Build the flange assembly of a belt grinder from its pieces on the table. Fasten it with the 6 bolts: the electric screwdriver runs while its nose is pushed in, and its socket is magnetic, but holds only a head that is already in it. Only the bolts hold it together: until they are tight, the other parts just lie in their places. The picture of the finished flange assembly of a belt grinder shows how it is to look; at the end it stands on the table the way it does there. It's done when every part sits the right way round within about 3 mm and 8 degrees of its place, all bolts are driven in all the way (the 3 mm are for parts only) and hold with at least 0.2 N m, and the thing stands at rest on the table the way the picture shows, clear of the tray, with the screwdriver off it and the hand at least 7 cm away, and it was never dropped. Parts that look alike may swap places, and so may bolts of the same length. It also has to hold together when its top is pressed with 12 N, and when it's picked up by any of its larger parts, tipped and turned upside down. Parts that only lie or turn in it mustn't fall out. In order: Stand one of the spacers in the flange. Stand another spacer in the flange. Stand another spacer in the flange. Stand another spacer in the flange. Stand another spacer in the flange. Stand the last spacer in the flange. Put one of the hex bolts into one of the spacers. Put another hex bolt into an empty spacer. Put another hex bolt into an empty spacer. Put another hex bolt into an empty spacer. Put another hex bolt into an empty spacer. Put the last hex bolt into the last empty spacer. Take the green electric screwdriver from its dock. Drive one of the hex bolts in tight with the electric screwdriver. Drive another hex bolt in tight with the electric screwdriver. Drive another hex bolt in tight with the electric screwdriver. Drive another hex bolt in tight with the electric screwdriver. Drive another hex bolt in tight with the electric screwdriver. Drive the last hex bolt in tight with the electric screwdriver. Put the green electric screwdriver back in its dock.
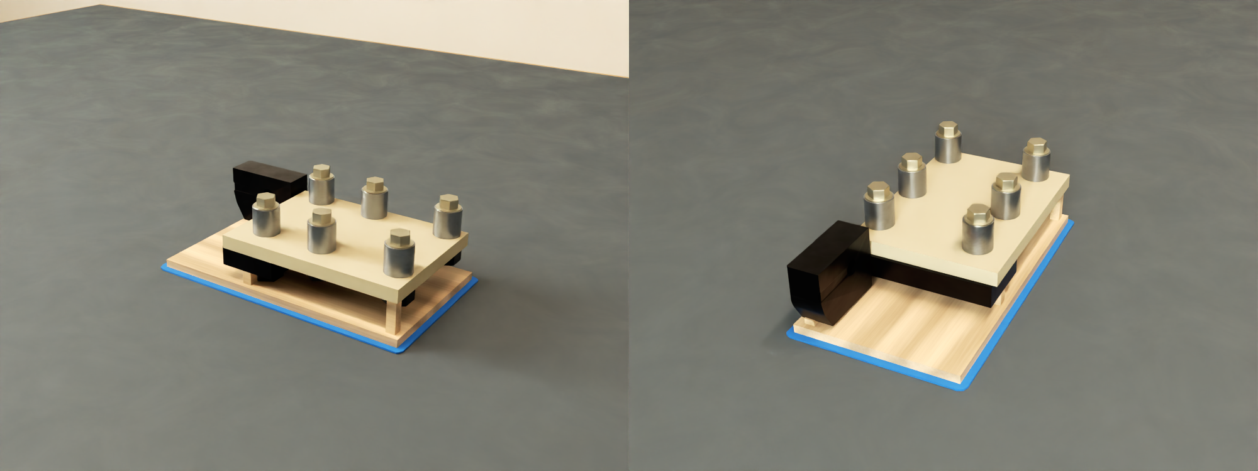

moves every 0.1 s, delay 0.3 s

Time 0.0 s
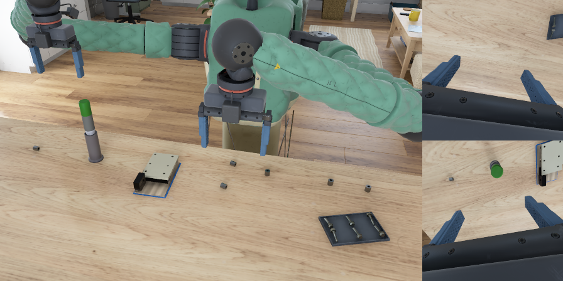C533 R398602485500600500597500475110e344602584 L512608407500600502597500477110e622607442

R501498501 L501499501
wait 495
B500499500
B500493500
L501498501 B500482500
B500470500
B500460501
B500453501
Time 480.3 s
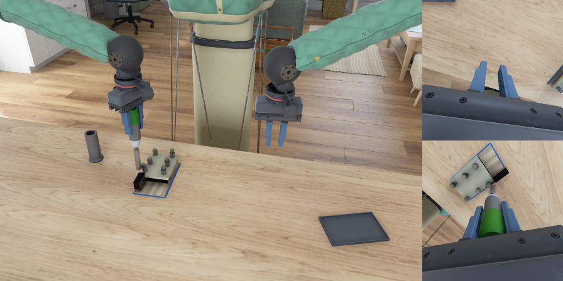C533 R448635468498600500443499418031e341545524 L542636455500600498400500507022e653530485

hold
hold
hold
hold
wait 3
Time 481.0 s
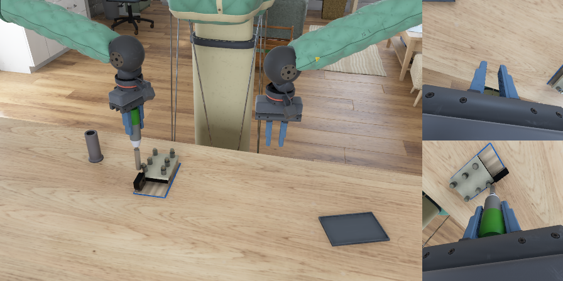C533 R448635469498600500443499418031e342545524 L542636455500600498400500507022e653530485

hold
hold
hold
hold
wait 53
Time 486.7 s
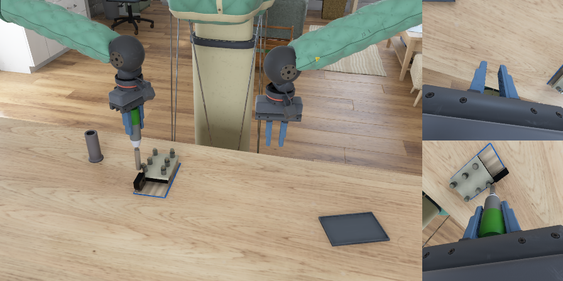C533 R448635469498600500443499418031e342545524 L542636455500600498400500507022e653530485

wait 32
R500497502500500497500
R498495501
R497492501e498496502
R495486501
R493478501
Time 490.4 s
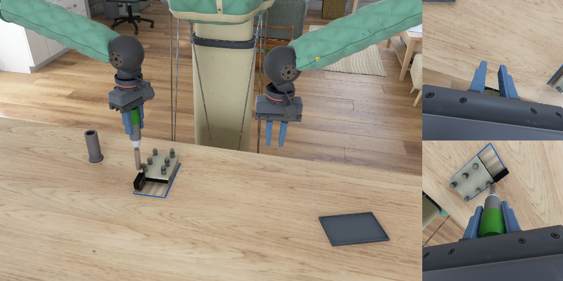C533 R448635469498600500443499418031e342545524 L542636455500600498400500507022e653530485

R488473502
R481470503
R470470504
R461470505
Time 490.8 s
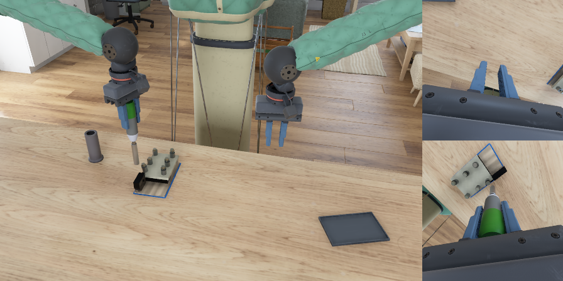C533 R446629468500600500443500418031e339542526 L542636455500600498400500507022e653529485

R454474506e477482530
R450480506
R449487506
R449491506
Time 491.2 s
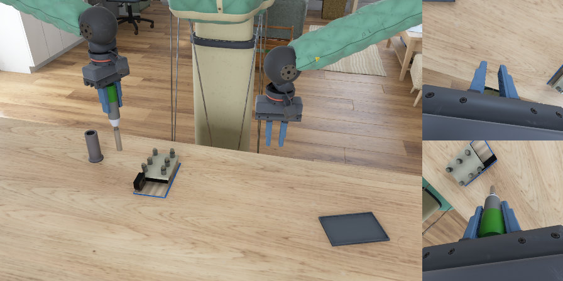C533 R433617470500600500443500418031e331535535 L542636455500600498400500507022e653529485

R448494505e484492533
R448495504
R449497505
R451501508
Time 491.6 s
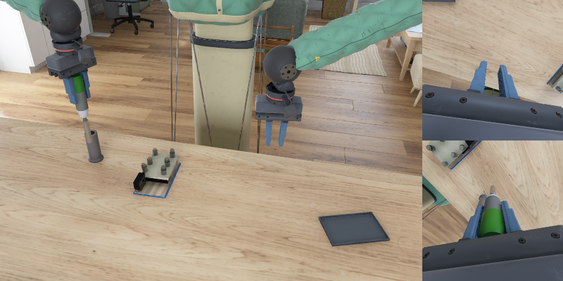C533 R412613471501600500443500418031e321530552 L542636455500600498400500507022e653530485

R457500507
R466500505e495497515
R479500503
R489499501
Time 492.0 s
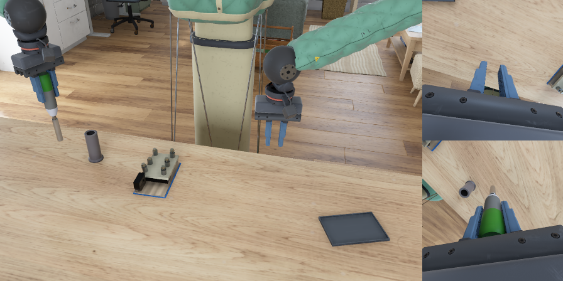C533 R390613473501600500443500418031e314527567 L542636455500600498400500507022e653529485

R496498500
hold
hold
hold
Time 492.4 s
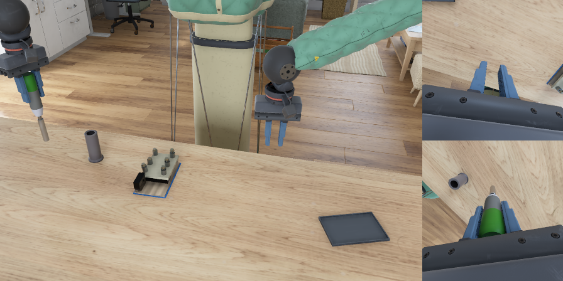C533 R382614474501600500443500418031e312526574 L541636455500600498400500507022e653530485

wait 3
L499499501500500500508
L493498502
L483497504500500499500
L470498506500500498500
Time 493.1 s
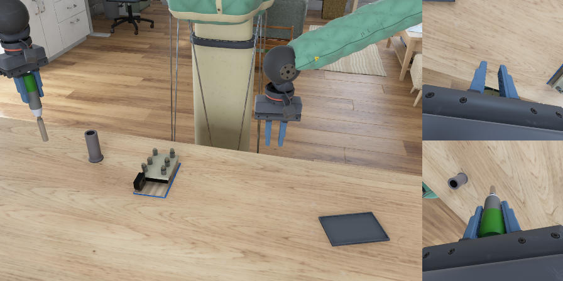C533 R382614474500600500443500418031e312526574 L541636455500600498400500507022e653530485

L458499508500500498500e458506468
L449499510500500498500
L446498511499499497500
L446500511499499497500e443510466
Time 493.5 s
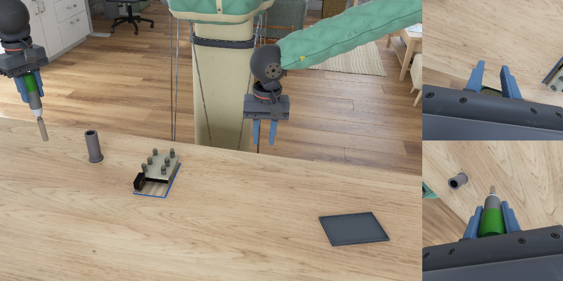C533 R382614474500600500443500418031e312526574 L532636456502600498400502507030e647531480

L447499511500500498500
L448500511500500498500
L447502511500500497500e438510475
L444504511500500497500
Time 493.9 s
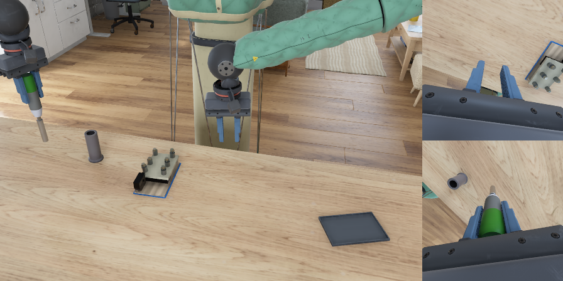C533 R382614474500600500443500418031e312526574 L510636460506600498400506506030e627534466

L444505510500499498500
L446505511500499498500
L449507510499500498500e438513489
L454513507499500498500
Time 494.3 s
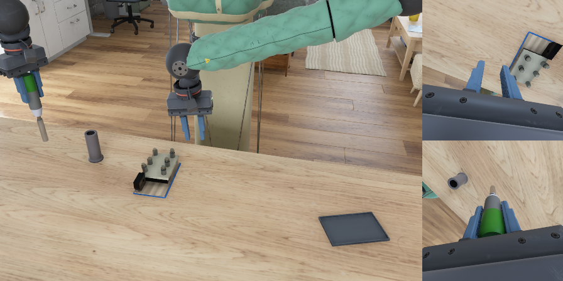C533 R382614474500600500443500418031e312526574 L487637464510599498401511506030e602538455

L457520506500500498500
L462526506500500498500
L466528507
L473526506499500499500e461520505
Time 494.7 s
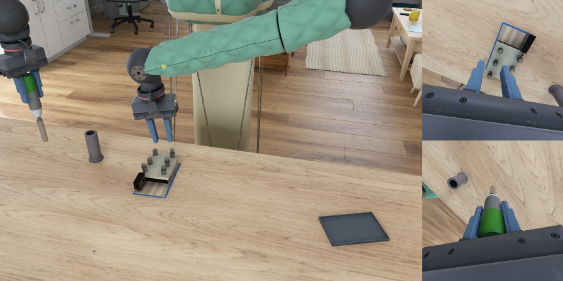C533 R382614474500600500443500418031e312526574 L465642467514599498401514506030e578543450

L481519505
L489510503
L496505502
hold
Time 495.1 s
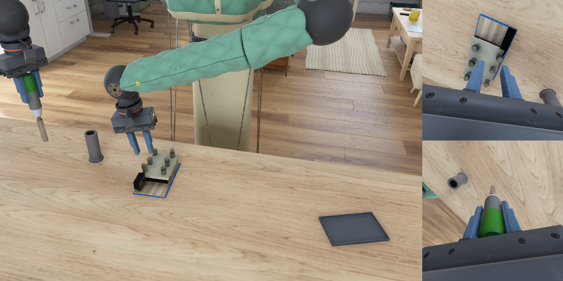C533 R382614474500600500443500418031e312526574 L452654469517599498402517505030e561552451

L501499501
hold
hold
hold
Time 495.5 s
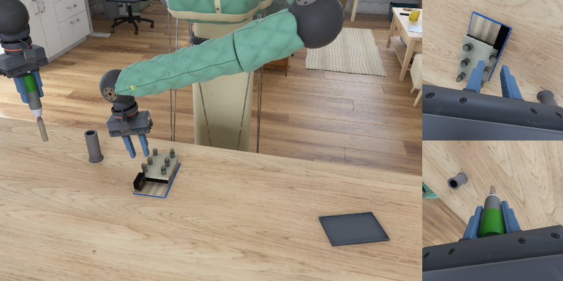C533 R382614474500600500443500418031e312526574 L450656469517599498402517506030e557554452

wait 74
L501500501500500500494
L502503501
L502508501
L503514501
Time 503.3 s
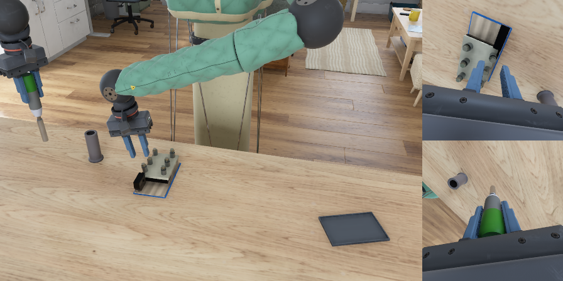C533 R382614474500600500443500418031e312526574 L450656469516599498402517506030e557554452

L503516501
L503512500
L502508500
L502506500
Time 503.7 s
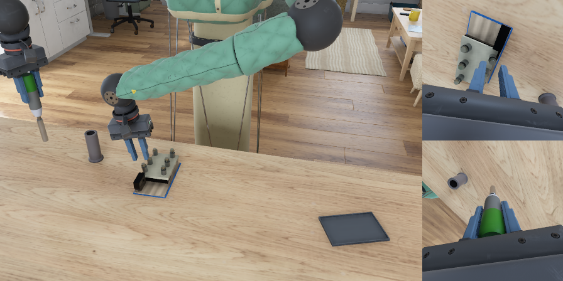C533 R382614474500600500443500418031e312526574 L450660469517599498402517506024e556556453

L501504501
hold
L501500501
L501500500499499500493
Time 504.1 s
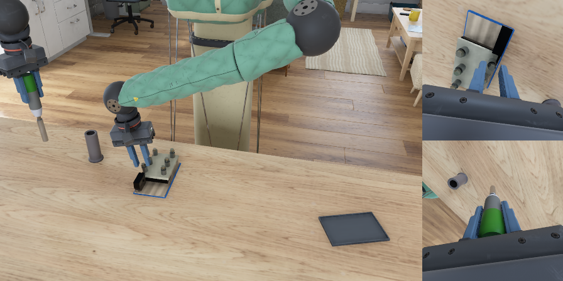C533 R382614474500600500443500418031e312526574 L451664469517599498402517506024e556559453

hold
L501499501500500501493
hold
L500498501500500500494
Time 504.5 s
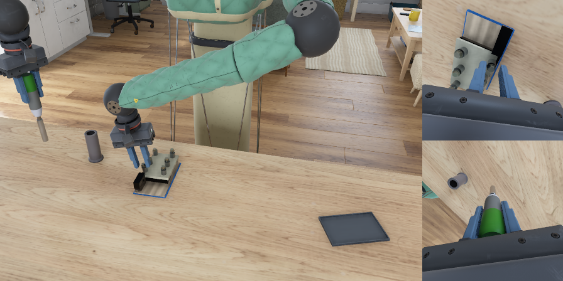C533 R382614474500600500443500418031e312526574 L450665469517599497402517505018e556559454

L500498501500500500500
hold
hold
hold
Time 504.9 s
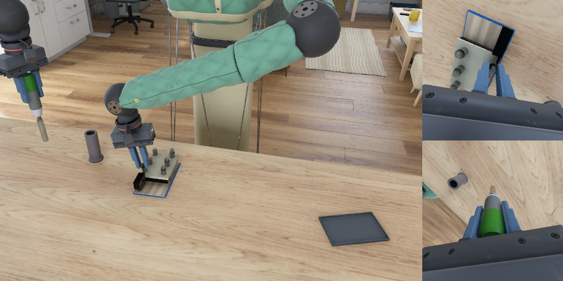C533 R382614474500600500443500418031e312526574 L451665469517599497402517505014e556559454

hold
hold
hold
hold
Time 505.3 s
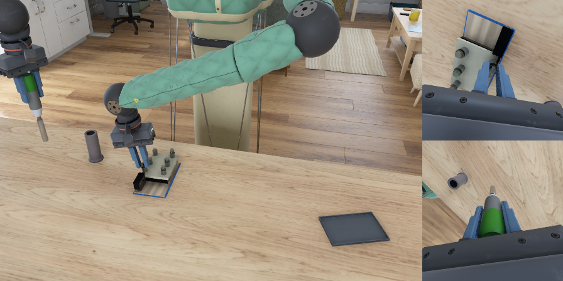C533 R382614474500600500443500418031e312526574 L451665469517599498402517505014e556559454

hold
hold
hold
hold
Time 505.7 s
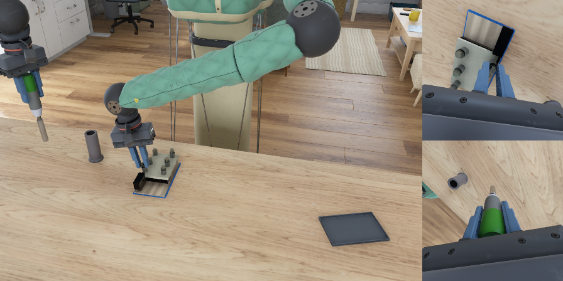C533 R382614474500600500443500418031e312526574 L451665469517599498402517505014e556559454

hold
hold
hold
hold
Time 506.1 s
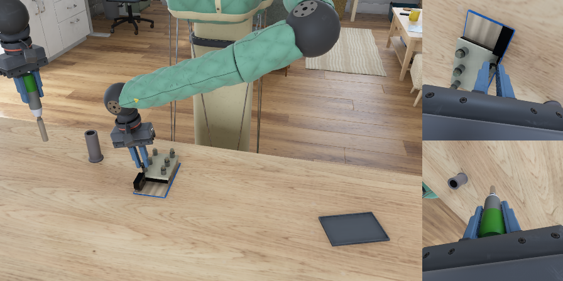C533 R382614474500600500443500418031e312526574 L451665469517599498402517505014e556559454

hold
hold
hold
hold
hold
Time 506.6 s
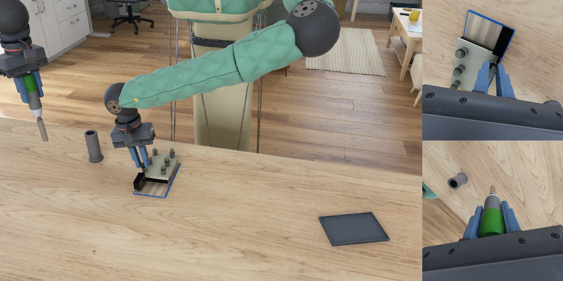C533 R382614474500600500443500418031e312526574 L451665469517599498402517505014e556559454

hold
hold
hold
hold
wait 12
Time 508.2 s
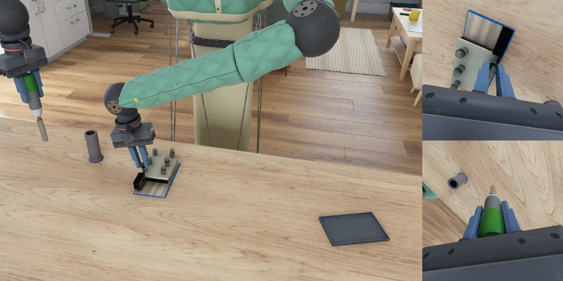C533 R382614474500600500443500418031e312526574 L451665469517599498402517505014e556559454

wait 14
L500500501500498501500
L501500501500495501500e498503501
L501500501500490502500
L501499501500485503500
L501499501500483503500
L502499500500482503500
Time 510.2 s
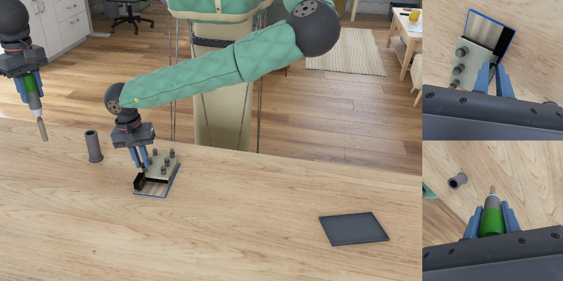C533 R382614474500600500443500418031e312526574 L451665469516599498401516500014e556559454

L502500501500482503500
L502500501499481503500
L502499501499481502500e504507503
L502498501499482502500
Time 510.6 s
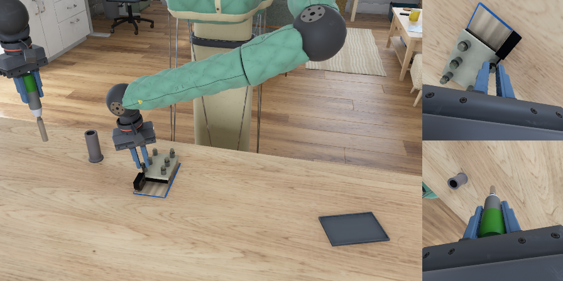C533 R382614474500600500443500418031e312526574 L450665469513599502404513476014e560562454

L502498501499482502500
L503499501498482503500
L503498500498482503500
L503498500498482503500
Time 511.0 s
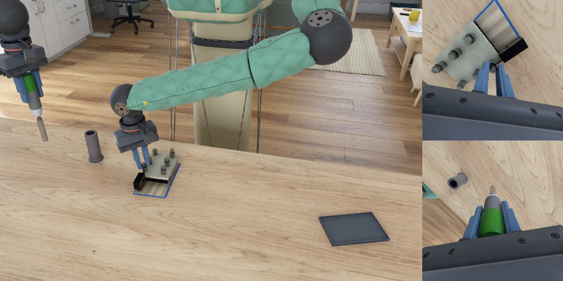C533 R382614474500600500443500418031e312526574 L450665469509600503413509451014e564565456

L502498501498482502500
L502498501498483502500
L502499500497484502500
L501499500498487502500e500505501
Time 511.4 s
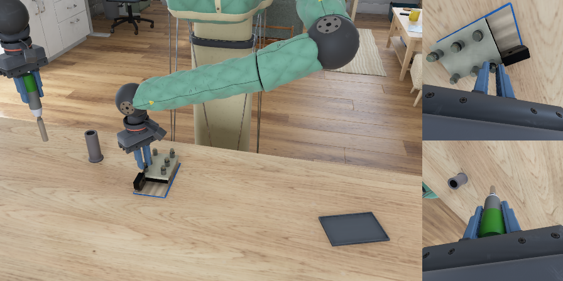C533 R382614474500600500443500418031e312526574 L451665468504600502428505430014e569568457

L501499501499492501500
hold
hold
hold
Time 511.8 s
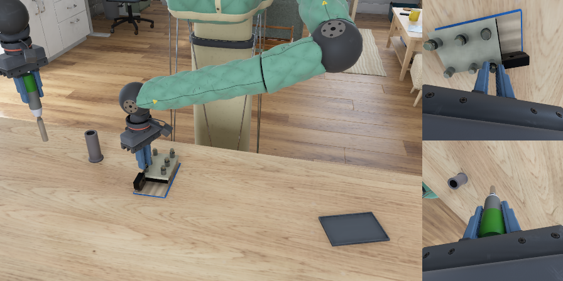C533 R382614474500600500443500418031e312526574 L451665468502600500445501417013e572570458

hold
hold
hold
hold
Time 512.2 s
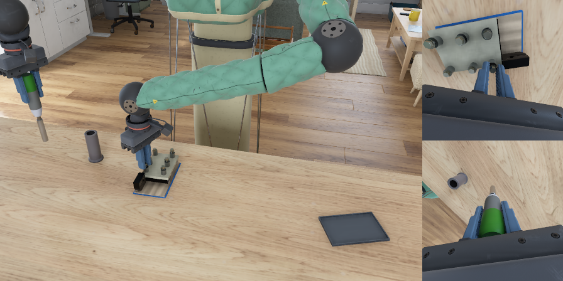C533 R382614474500600500443500418031e312526574 L451665468502600500446501416013e572570458

hold
hold
hold
hold
hold
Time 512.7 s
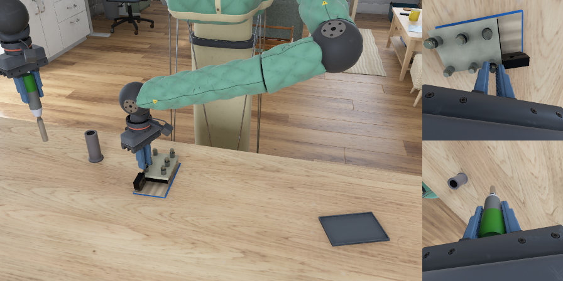C533 R382614474500600500443500418031e312526574 L451665468502600500446501416013e572570458

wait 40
L501499501500500500514
L501499501500500500513
hold
L501498500
hold
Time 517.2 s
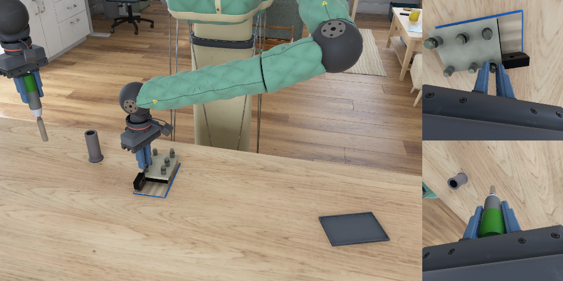C533 R382614474500600500443500418031e312526574 L451665468502600500446501416014e572570458

L501494500
L503490501
L507482501
L513475500
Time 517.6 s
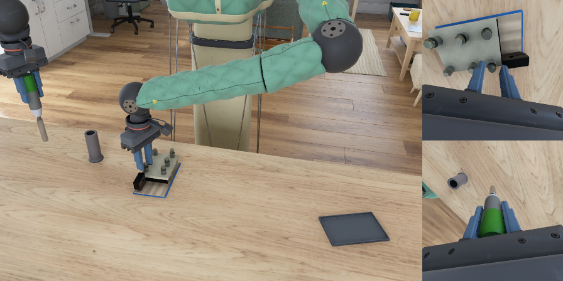C533 R382614474500600500443500418031e312526574 L451665468502600500446501416026e572570458

L522468497
L531465495
L538463494
L542464493e539475500
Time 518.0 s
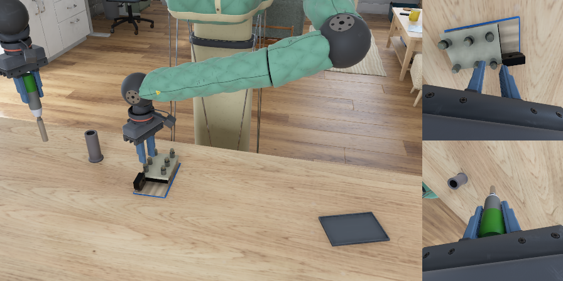C533 R382614474500600500443500418031e312526574 L454657468502600500446501416026e575567457

L546469491500500500500
L548476490
L552485490
L554489490e547485513
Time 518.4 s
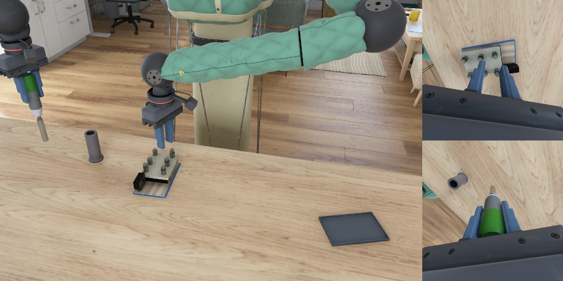C533 R382614474500600500443500418031e312526574 L470643465501600499446500416026e591558457

L554490491
L553490492
L554491494
L555492494e544486523
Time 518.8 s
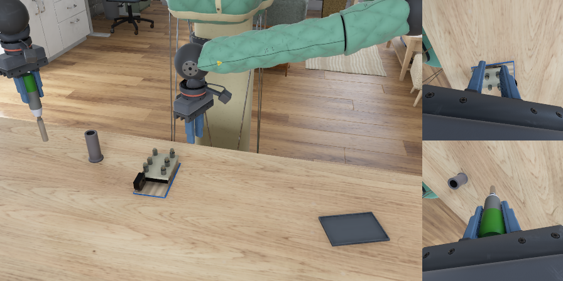C533 R382614474500600500443500418031e312526574 L491636461501600499446500416026e612550462

L555494493
L551497492
L552501492
L550502492
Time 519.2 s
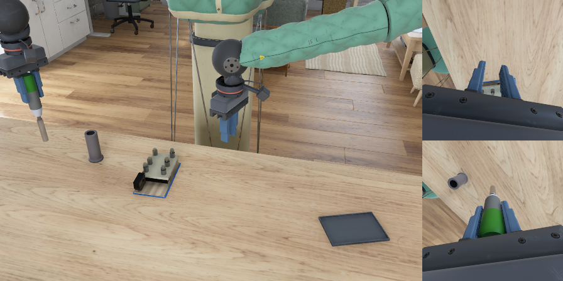C533 R382614474500600500443500418031e312526574 L514633458501600500446500416026e633544472

L541503494e525492520
L531503496
L518502498
L508501500
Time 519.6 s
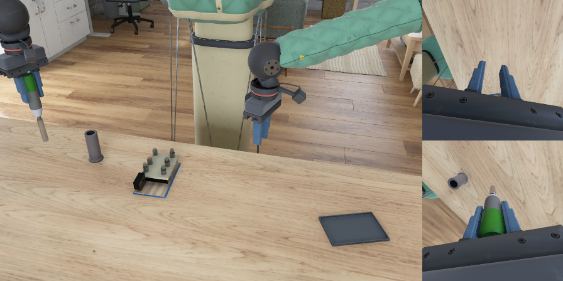C533 R382614474500600500443500418031e312526574 L534634455501600500446500416026e650540484

L502499501
hold
hold
hold
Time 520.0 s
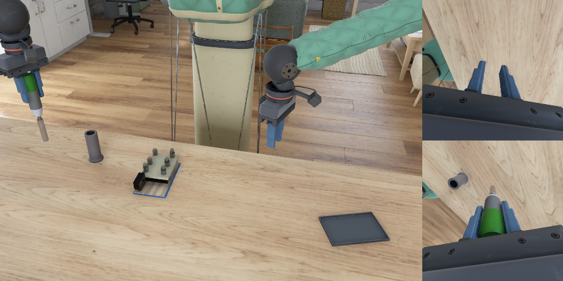C533 R382614474500600500443500418031e312526574 L540635454501600500446501416026e655538489

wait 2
R506497501
R514497501
R526495501
R537494500
